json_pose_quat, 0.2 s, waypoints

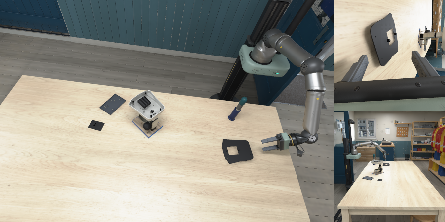R 711 -80 848, 10 -87 -49, -6 -49 87, 84. Base. Camera 1205 -692 1788, -57 4 -82, -7 99 9
{"arm": {"position": [0.711, -0.080, 0.848], "rotation": [0.503, 0.862, 0.001, 0.060], "gripper": 0.084}, "base": [0.000, 0.000, 0.000]}

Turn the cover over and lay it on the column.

{"arm": {"position": [0.708, -0.101, 0.834], "rotation": [0.562, 0.825, 0.046, 0.041]}}
